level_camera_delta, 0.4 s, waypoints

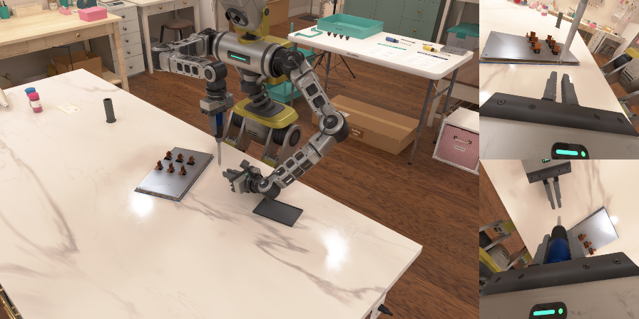R -76 692 1265, 2 100 -2, -71 0 -71, 31. L -45 861 1236, -68 20 71, 71 -8 70, 11. Base. Camera 1683, 0 54 84, 100 0 0

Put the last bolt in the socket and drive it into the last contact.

R440502552500502500469 L530504480516474437500 B500500500
